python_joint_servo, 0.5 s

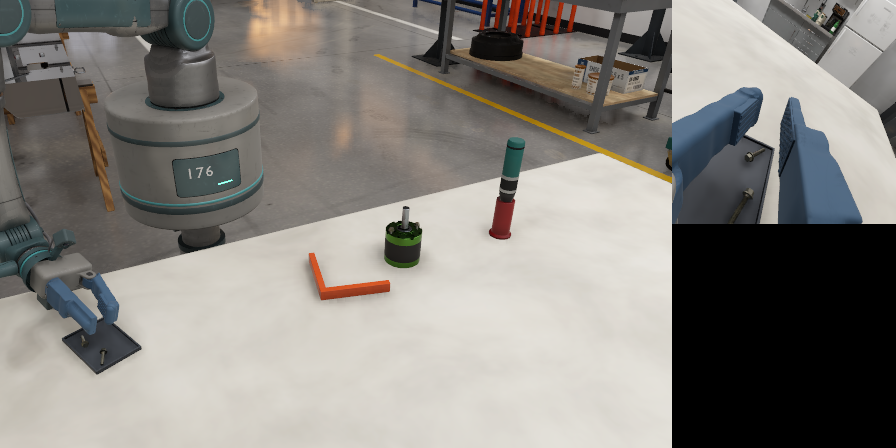R joints 56 74 103 102 79 -11, 517 -290 79, 91 37 -18, 40 -89 23, 22. Torso joints 255. Base. Camera 1274 -270 635, -77 40 -50, 46 89 1
arm.servo_j([0.970, 1.287, 1.803, 1.774, 1.387, -0.184])
arm.gripper.move(0.022)
torso.move(0.255)
base.move(0.000, 0.000, 0.000)

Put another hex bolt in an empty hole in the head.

arm.servo_j([0.892, 1.256, 2.007, 2.203, 1.394, -0.190])
